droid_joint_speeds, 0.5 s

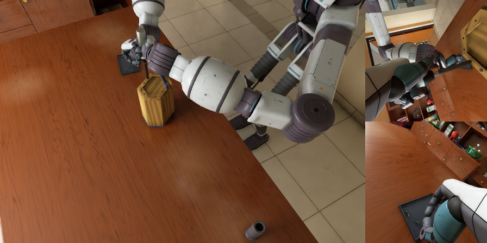R joints 127 43 -125 108 -122 87 -42, 716 -291 41, 1 -1 -100, 40 -92 2, 0, tips 24 46 133, 27 71 135, 9 54 93. L joints 109 41 -77 99 -53 40 54, 787 -58 325, 66 -64 -40, 72 69 7, 0, tips 85 -117 97, 31 -42 86, 7 -41 72. Torso joints 410. Base. Camera 962 710 1008, -26 -49 -83, -89 46 1

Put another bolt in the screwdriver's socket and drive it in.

[0.00, 0.00, 0.00, 0.00, 0.00, 0.00, 0.00, 1.00, 0.000, 0.000, 0.000, 0.000, 0.000, 0.000, 0.000, 0.000, 0.000, 0.00, 0.00, 0.00, 0.00, 0.00, 0.00, 0.00, 1.00, 0.000, 0.000, 0.000, 0.000, 0.000, 0.000, 0.000, 0.000, 0.000, 0.000, 0.000, 0.000, 0.000]
